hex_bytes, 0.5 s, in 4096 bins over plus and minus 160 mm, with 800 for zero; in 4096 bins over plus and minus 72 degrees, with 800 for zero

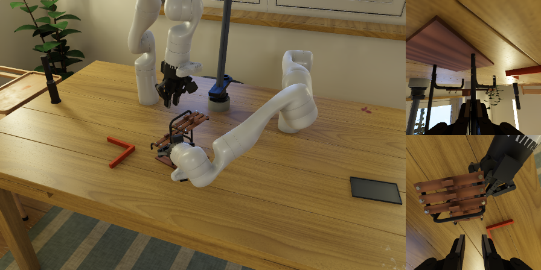R -105 559 1021, -17 98 12, -75 -5 -66, 25. L -110 718 977, -30 42 86, -95 -1 -32, 6. Camera 814, 0 57 82, 100 1 0

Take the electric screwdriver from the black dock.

2BDADE81980F8269D849E800800800800800800FFF
